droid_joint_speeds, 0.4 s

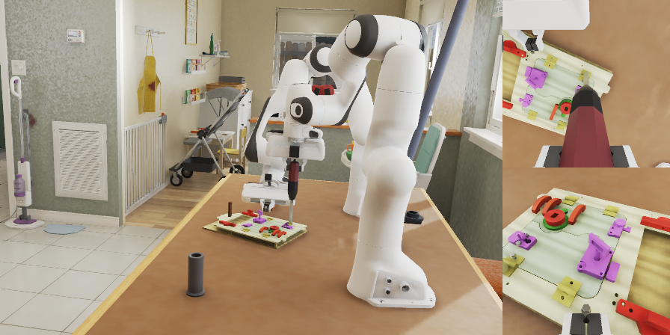R joints -10 26 26 146 96 47 11, 416 -121 52, 0 86 -51, 100 0 0, 2. L joints -5 -3 63 137 4 44 -35, 320 -56 227, 1 0 -100, -100 0 -1, 34. Camera 208 1623 590, 15 -96 -22, -99 -16 4

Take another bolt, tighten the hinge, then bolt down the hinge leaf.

[0.01, 0.05, 0.00, -0.02, 0.02, -0.02, -0.04, 0.99, 0.00, 0.01, 0.00, 0.00, -0.01, 0.00, 0.01, 1.00]
